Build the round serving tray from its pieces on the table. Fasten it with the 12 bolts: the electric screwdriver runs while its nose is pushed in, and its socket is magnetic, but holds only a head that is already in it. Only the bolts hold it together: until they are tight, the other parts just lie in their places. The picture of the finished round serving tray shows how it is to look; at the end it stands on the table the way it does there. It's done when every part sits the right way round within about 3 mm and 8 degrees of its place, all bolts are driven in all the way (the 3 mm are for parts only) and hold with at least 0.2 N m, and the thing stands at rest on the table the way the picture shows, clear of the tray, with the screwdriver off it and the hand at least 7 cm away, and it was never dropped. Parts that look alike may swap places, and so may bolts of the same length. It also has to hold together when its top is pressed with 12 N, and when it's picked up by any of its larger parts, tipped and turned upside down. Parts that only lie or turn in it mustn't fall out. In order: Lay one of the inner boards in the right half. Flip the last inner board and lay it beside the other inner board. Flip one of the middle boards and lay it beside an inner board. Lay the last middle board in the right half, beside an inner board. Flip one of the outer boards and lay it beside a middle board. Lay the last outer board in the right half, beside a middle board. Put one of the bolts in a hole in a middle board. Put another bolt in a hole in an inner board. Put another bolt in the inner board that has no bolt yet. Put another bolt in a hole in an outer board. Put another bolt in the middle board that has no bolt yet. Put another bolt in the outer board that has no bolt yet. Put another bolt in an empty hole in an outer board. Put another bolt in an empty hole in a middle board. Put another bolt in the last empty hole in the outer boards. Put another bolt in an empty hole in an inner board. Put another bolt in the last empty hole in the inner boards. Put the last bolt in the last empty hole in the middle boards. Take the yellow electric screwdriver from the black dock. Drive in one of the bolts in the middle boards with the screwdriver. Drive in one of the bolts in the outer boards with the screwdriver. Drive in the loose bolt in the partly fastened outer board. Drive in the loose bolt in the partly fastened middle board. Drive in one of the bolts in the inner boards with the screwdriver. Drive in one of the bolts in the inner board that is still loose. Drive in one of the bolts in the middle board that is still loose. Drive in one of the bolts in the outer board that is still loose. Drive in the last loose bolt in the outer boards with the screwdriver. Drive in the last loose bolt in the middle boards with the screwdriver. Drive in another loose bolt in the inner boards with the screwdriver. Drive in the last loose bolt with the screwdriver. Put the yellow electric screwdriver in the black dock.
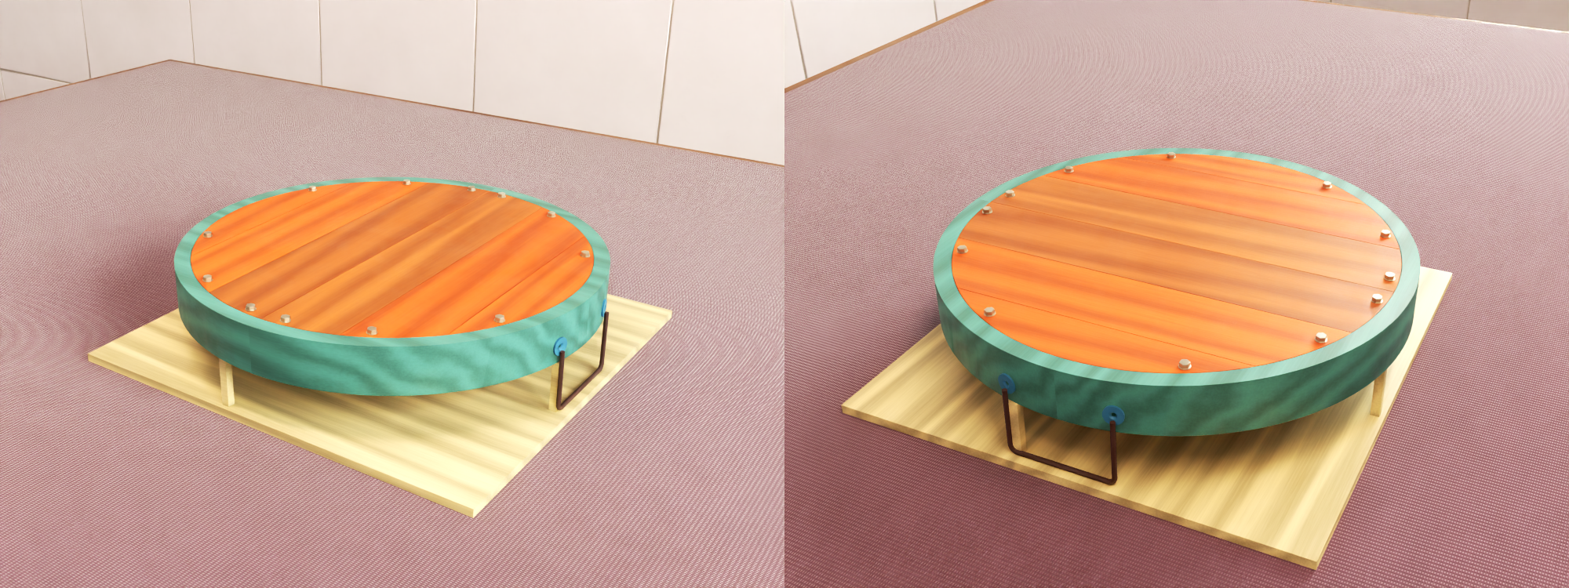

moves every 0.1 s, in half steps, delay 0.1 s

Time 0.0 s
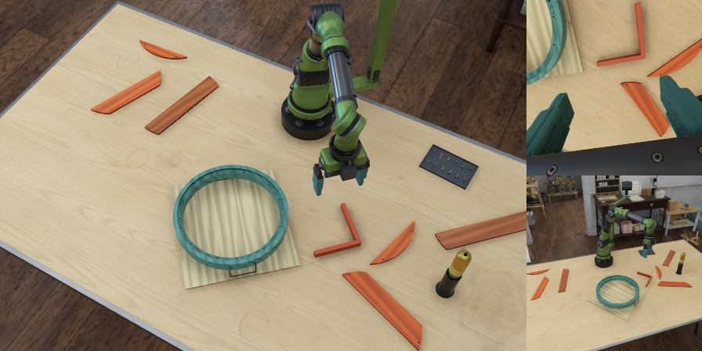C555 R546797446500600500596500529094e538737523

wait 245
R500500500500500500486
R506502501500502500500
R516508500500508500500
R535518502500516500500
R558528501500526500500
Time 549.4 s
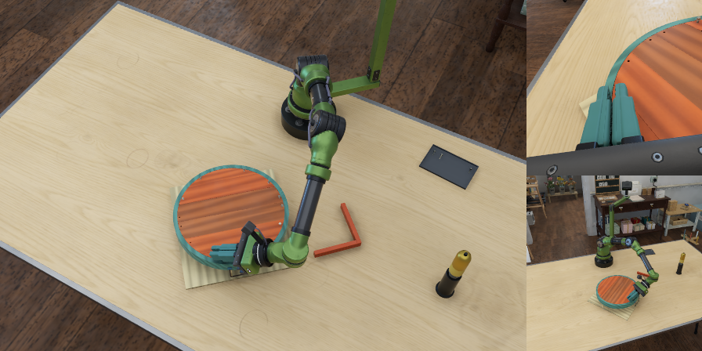C555 R470840422412542520522500597010e540783479

R502496500
R504486501
R513478503498502499500
R533480509493504497500
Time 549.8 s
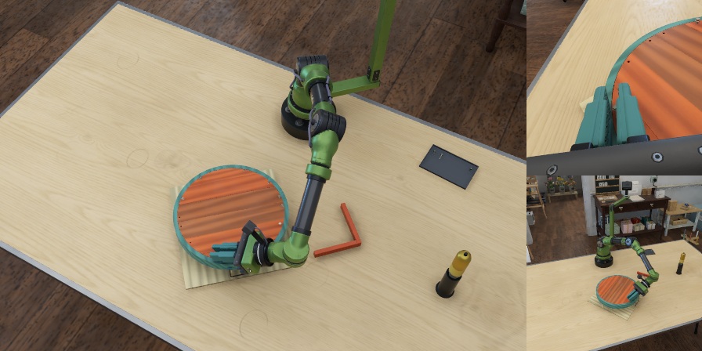C555 R471839423412542520522500597012e540783479

R555486516489506496500
R581490522485508495500
R597494529480510492500
R603496536477510491500
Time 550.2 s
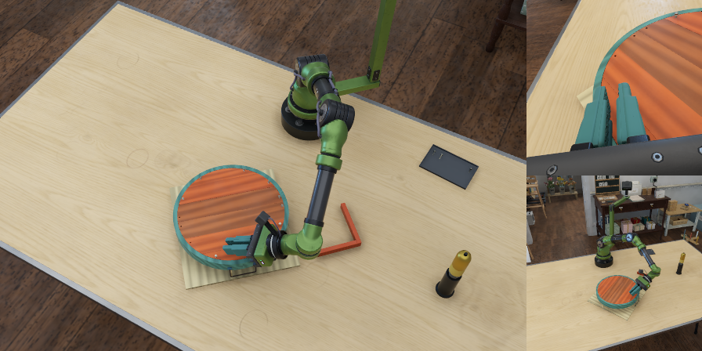C555 R481835426414546520526507596012e546776483

R600498542477512491500
R599500547477514491500
R598502551477516491500
R598502557477518489500
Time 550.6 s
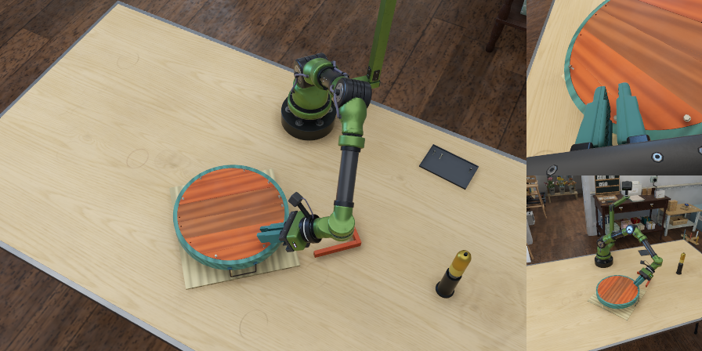C555 R506835436419556518536523590012e557763494

R597504562477518489500
R596506560475518489500
R596510558475520489500
R594510560474522487500
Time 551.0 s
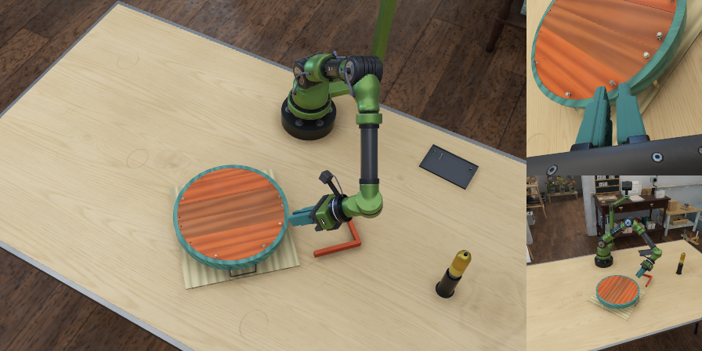C555 R526836449426566516549535580012e562754504

R595508562474524487500
R597510562474526486500
R596514560474528484500
R596516558474530484500
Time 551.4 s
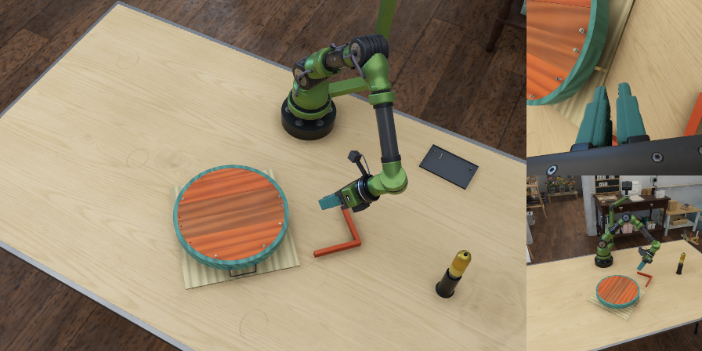C555 R544838460435574515563543564012e564750511

R597516553474532484500
R602516548473534482500
R604518541473536482500
R605518537475538481500
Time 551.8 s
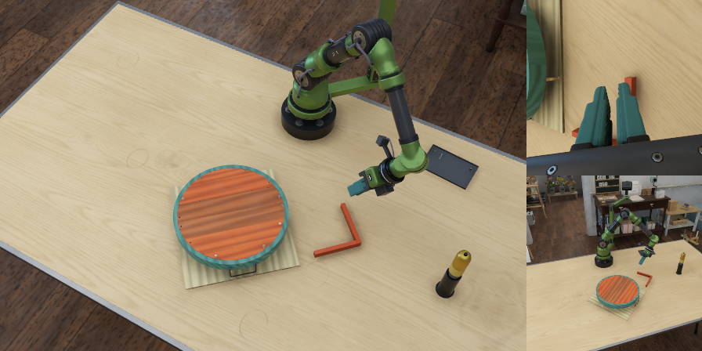C555 R565841472448584513581544539012e566746519

R607518537475538481500
R608518539477538481500
R604516541479538480500
R603512544481538480500
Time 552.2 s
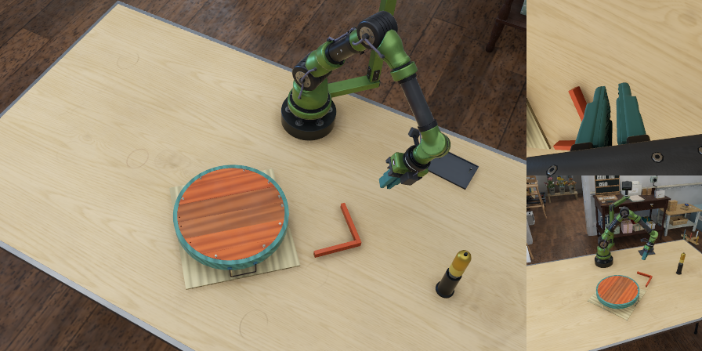C555 R588845480463592509593537507012e570746524

R602508548483538479500
R599510555485538479500
R593512563487536480500
R588512570489536480500
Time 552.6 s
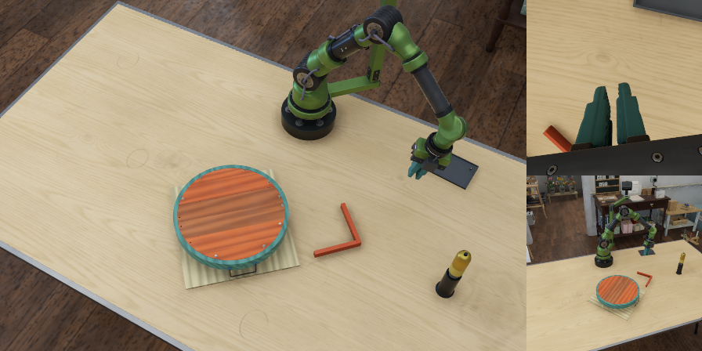C555 R609848491479598505595522477012e574746529

R581510574491536479500
R570508572492536481500e502494528
R554508565494530483500e497494515
R537506551497522486500e493494506
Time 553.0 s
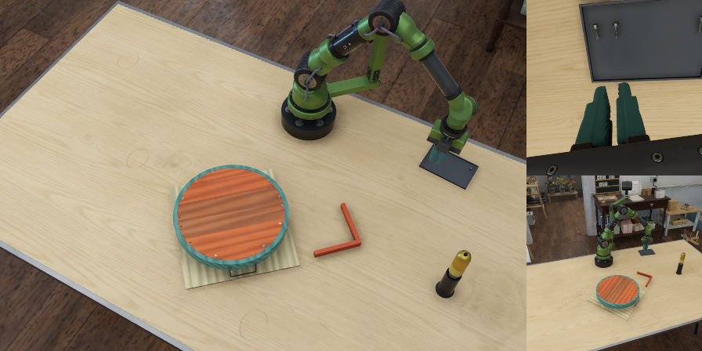C555 R626850506493600501587507452012e576745536

R522502532498512492500
R509500514499506496500
hold
R500500498500500500500
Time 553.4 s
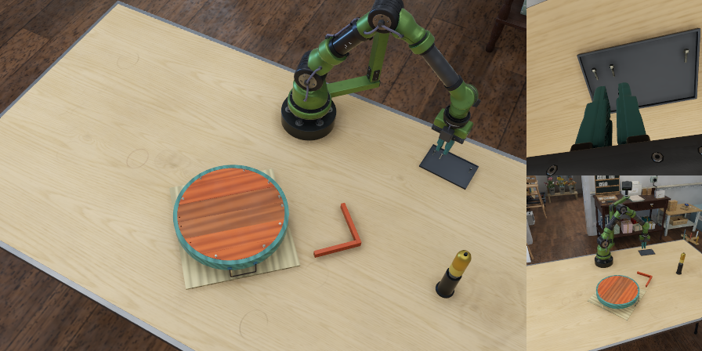C555 R632851514500600500582500442012e575745537

hold
hold
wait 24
R501504504
R506512507e506506492
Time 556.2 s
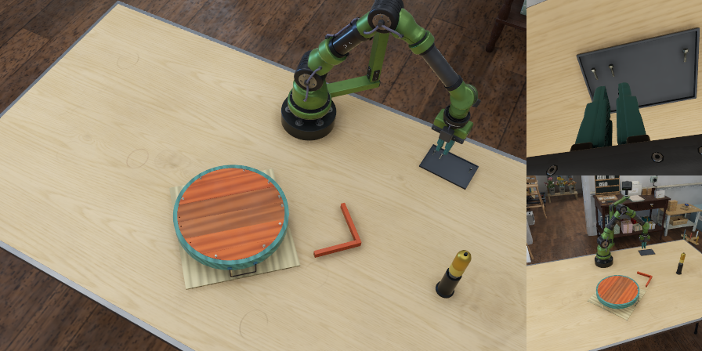C555 R632851514500600500582500443012e575745537

R509526512
R514538517
R515544521e525520494
R510536516
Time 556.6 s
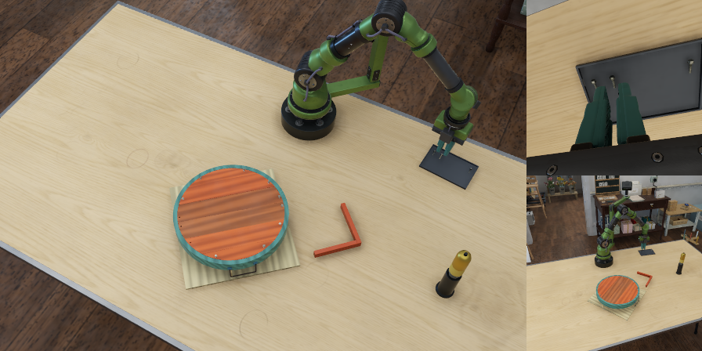C555 R634856516500600500582500443012e579747536

R504524507
R501516504e506506490
R500510500
R500506498
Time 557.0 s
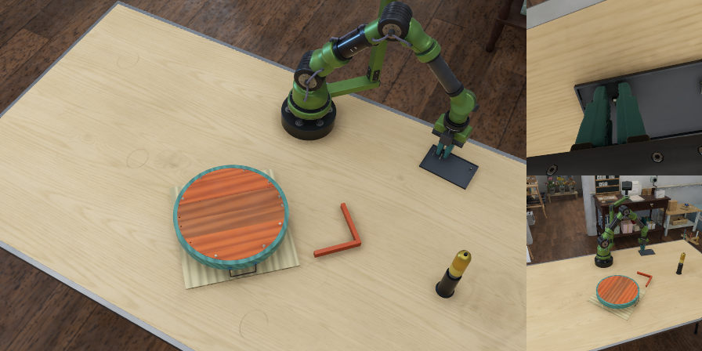C555 R635862518500600500582500443012e582750535

R500504500
hold
R498502500
R498502500500500500488
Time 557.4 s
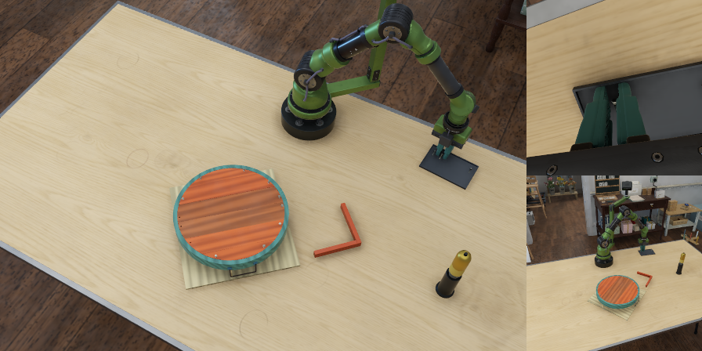C555 R635863518500600500582500443012e582750534

hold
hold
hold
hold
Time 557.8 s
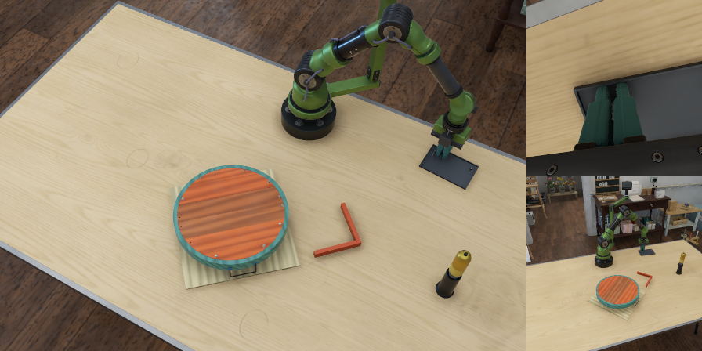C555 R635863518500600500582500443006e582750534

hold
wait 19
R500494500
R500482498
R494474491500498502500
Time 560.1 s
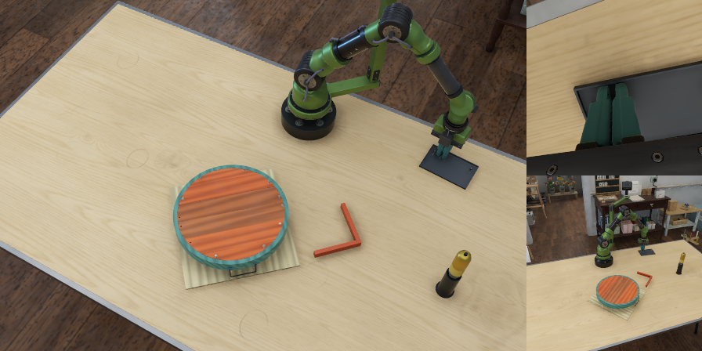C555 R635861518500600500582500443006e581749534

R482476475503492503500
R465482457506486507500
R448486436507480511500
R438484426509476514500
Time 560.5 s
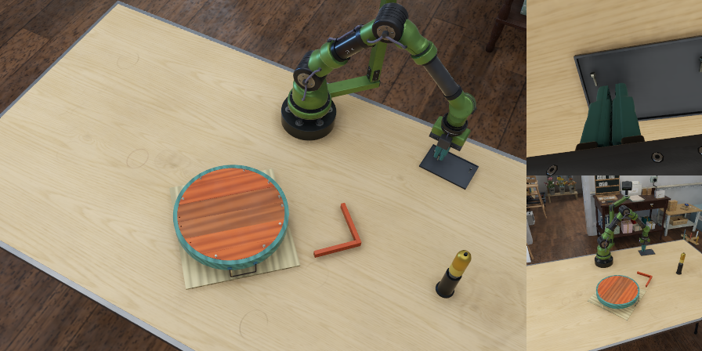C555 R630857512496600502586504449006e578748532

R429482424512474516500
R422482428511474514500
R416484431511474514500
R412484438514474515500
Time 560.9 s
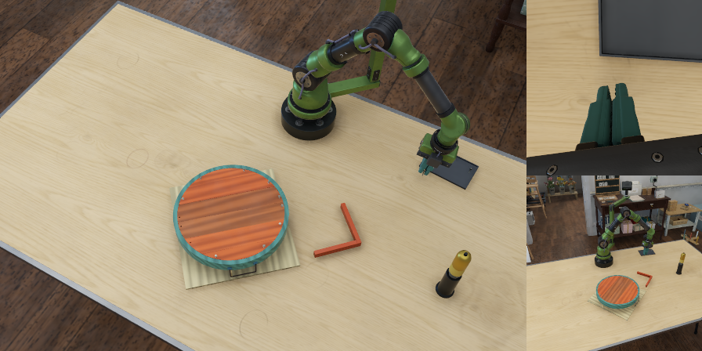C555 R612853494484598509593518469006e571747522

R409482443514472515500
R406482448515472513500
R402482451517472512500
R401480455518472514500
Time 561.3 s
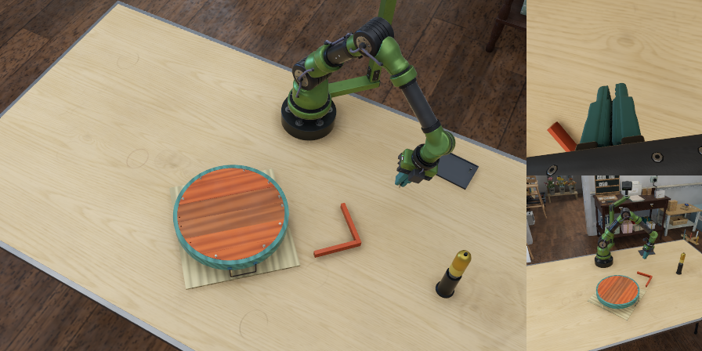C555 R594850484474595515595528488006e567747518

R398478460518472514500
R397480464519474512500
R398482468521474511500
R401480472523472511500
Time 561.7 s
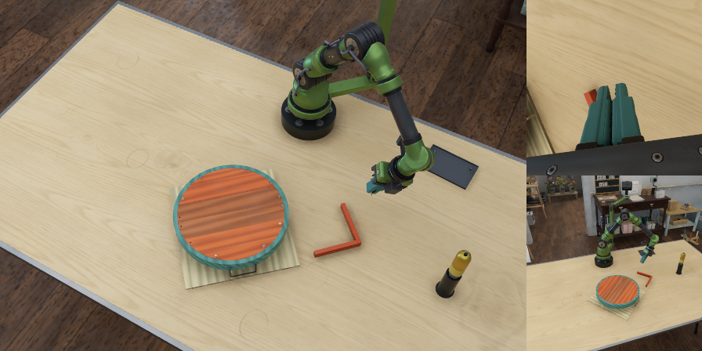C555 R572846475462590521592537511006e561746514

R399478472523472511500
R395478471523474511500
R395480471525476511500
R395480471527476510500
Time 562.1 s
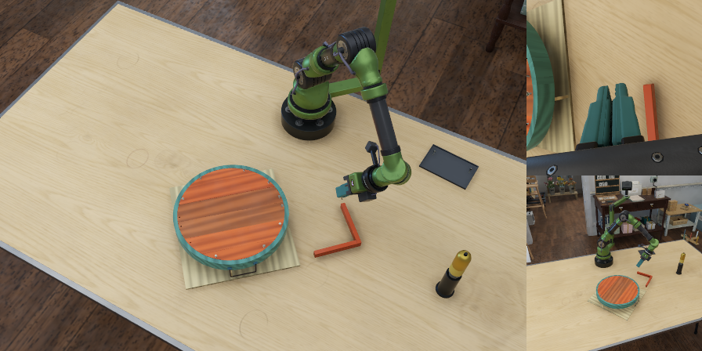C555 R551841469450582527585540535006e556747511

R395480473527476510500
R395482473525476509500
R396486475525478509500
R394488476527480508500
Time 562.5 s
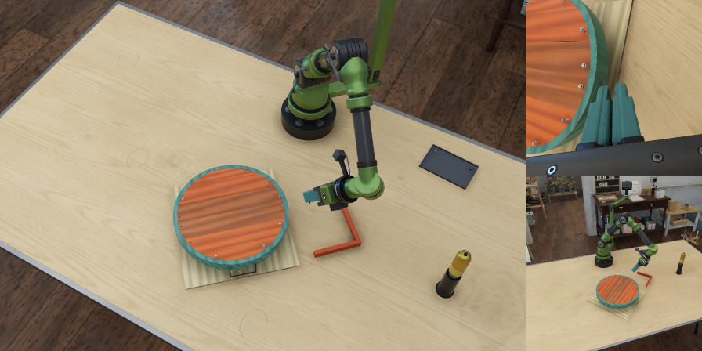C555 R525837462439572533573535558006e550750505

R394490477526480506500
R393494482524482505500
R392496484524482505500
R392496484524484507500
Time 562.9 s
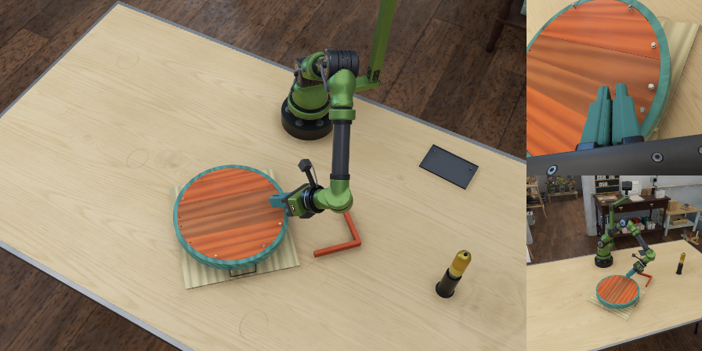C555 R505835459432563537564527572006e547752500

R390498485524486507500
R389498489524486505500
R390498495523488503500
R393498498521488503500
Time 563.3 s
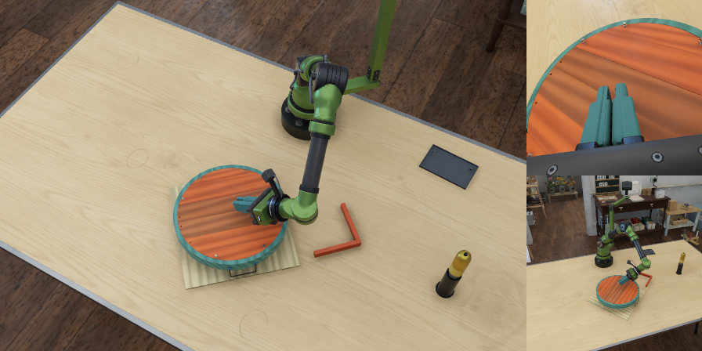C555 R479834456425552541555514583006e539759493

R393500500522488505500e456524479
R402500502520490506500
R420500502517492502500
R445500501513494501500
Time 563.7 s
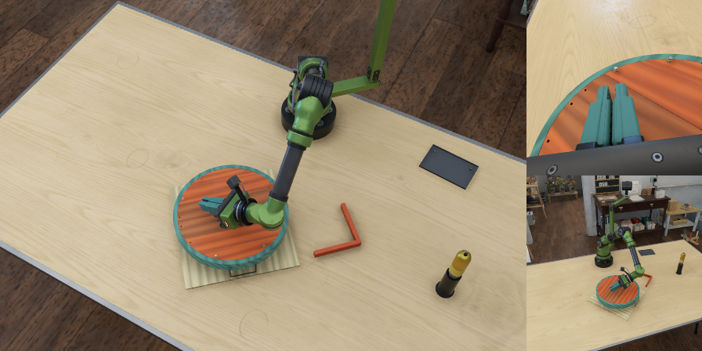C555 R460834456421545543549504587006e532763489

R469500499
R487500499502498501500
R494500499
hold
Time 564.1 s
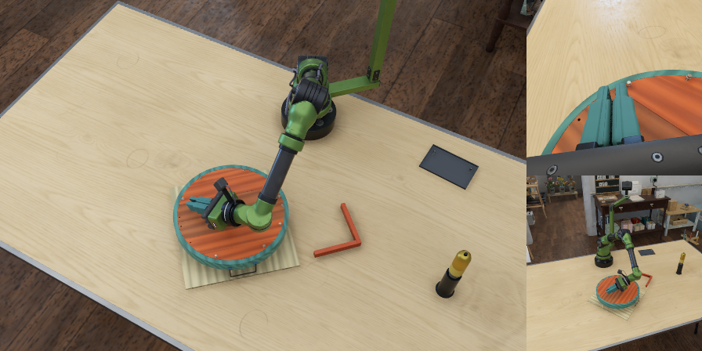C555 R454835456420542543547500588006e529766488

R498502500
hold
hold
hold
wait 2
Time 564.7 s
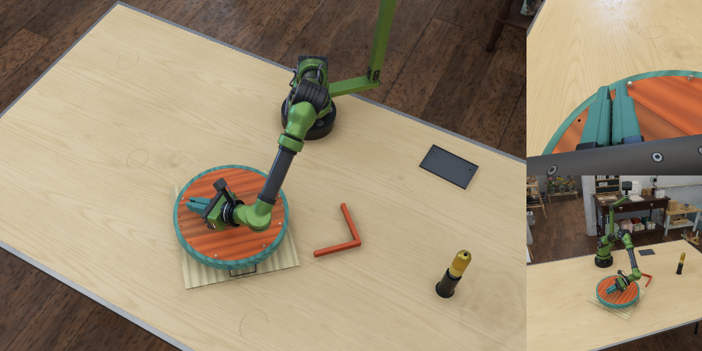C555 R453835456420542543547500588006e529766488

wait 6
R498500499
R494502491
R488504482
R478508468
R470512460
